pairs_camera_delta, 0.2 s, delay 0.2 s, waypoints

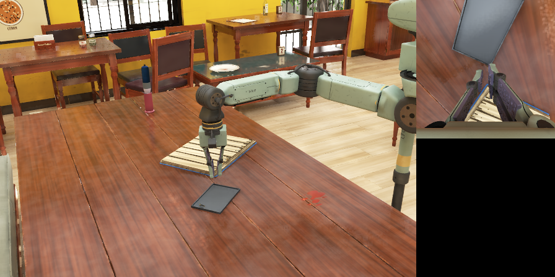R 24 102 1394, 7 92 38, -100 5 7, 11. Base. Camera 690, -5 -92 -39

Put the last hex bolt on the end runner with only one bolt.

position x=-6 y=+13 z=-31 rotation rx=-0.2 ry=+26.4 rz=+12.5 grip=-1 | base forward=+0 left=+0 turn_left=+0.0
